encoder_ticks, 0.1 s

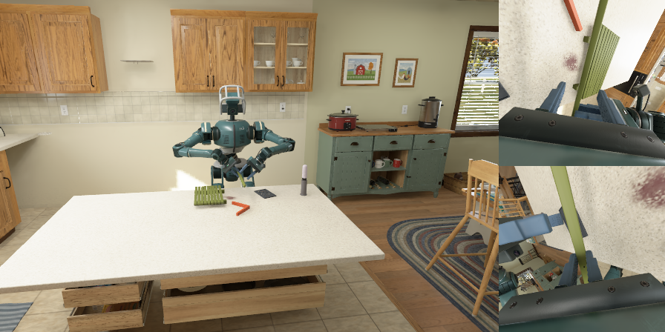R joints 73 39 -80 102 -78 53 -127, 455 -8 902, 0 71 -71, 1 -71 -71, 17. L joints 78 34 -81 84 -67 58 -140, 525 25 918, 0 -71 -70, 0 -70 71, 60. Torso joints 339. Base. Camera 2479 -269 1568, -95 16 -29, 16 99 0
2884,2493,1135,3206,1165,2653,602,17,2940,2436,1123,3005,1287,2709,455,60,339,0,0,2048

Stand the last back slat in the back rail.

2884,2494,1135,3206,1164,2652,601,1,2957,2467,1139,3020,1305,2741,453,60,339,0,0,2048
